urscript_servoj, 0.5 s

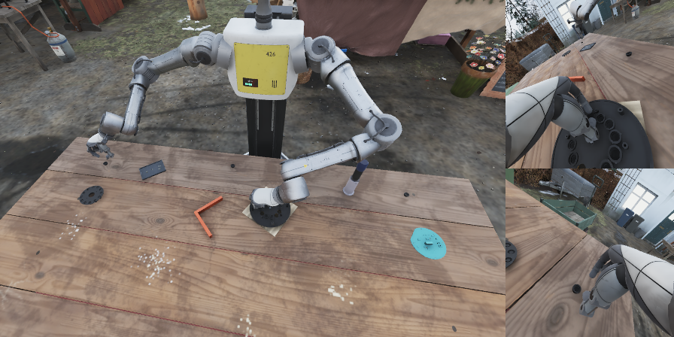R joints -16 69 -6 101 22 -75 108, 414 -747 37, 12 -8 -99, 8 -99 9, 18, tips 16 27 122, 17 75 124, 7 47 80, -11 44 71. L joints 59 48 -75 104 100 -43 -35, 549 60 25, -12 -9 -99, -1 100 -9, 4, tips 17 -36 122, 19 -63 124, 7 -48 68, -11 -47 60. Torso joints 700. Base. Camera 1037 129 870, -62 -12 -78, -17 99 -2
servoj([-0.2841, 1.2091, -0.0989, 1.7699, 0.3753, -1.3109, 1.8921]) # right
rq_move(211) # right
set_thumb([0.016, 0.027, 0.122]) # right
set_index([0.017, 0.075, 0.124]) # right
set_middle([0.007, 0.047, 0.080]) # right
set_ring([-0.011, 0.044, 0.071]) # right
servoj([1.0367, 0.8326, -1.3164, 1.8077, 1.7415, -0.7527, -0.6044]) # left
rq_move(245) # left
set_thumb([0.017, -0.036, 0.122]) # left
set_index([0.019, -0.063, 0.124]) # left
set_middle([0.007, -0.048, 0.068]) # left
set_ring([-0.011, -0.047, 0.060]) # left
set_torso([0.700])
set_base([0.000, 0.000, 0.0000])

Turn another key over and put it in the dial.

rq_move(212) # right
set_thumb([0.016, 0.026, 0.122]) # right
set_index([0.017, 0.074, 0.124]) # right
servoj([1.0336, 0.8276, -1.3174, 1.8015, 1.7396, -0.7515, -0.6073]) # left
rq_move(255) # left
set_thumb([0.017, -0.041, 0.121]) # left
set_index([0.020, -0.058, 0.122]) # left
set_middle([0.007, -0.048, 0.069]) # left
